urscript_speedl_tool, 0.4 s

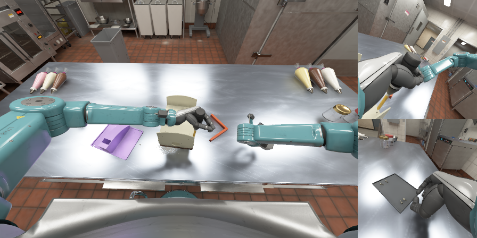R 406 569 263, 25 87 43, 87 0 -50, 2, tips 17 35 106, 18 60 108, 7 43 74. L 117 372 226, 78 23 -58, -60 4 -80, 0, tips 15 -43 123, 21 -48 124, 5 -40 122. Base. Head 1 55. Camera 604, 0 81 58, 100 0 0

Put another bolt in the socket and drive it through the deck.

speedl(in_tool([0.000, 0.000, 0.000, 0.00, 0.00, 0.00]), a=5) # right
rq_move(250) # right
set_thumb([0.000, 0.000, 0.000]) # right
set_index([0.000, 0.000, 0.000]) # right
set_middle([0.000, 0.000, 0.000]) # right
speedl(in_tool([-0.015, 0.010, 0.003, 0.00, 0.03, 0.01]), a=5) # left
rq_move(255) # left
set_thumb([0.000, 0.000, 0.000]) # left
set_index([0.000, 0.000, 0.000]) # left
set_middle([0.000, 0.000, 0.000]) # left
set_base([0.000, 0.000, 0.000])
set_head([0.00, 0.00])
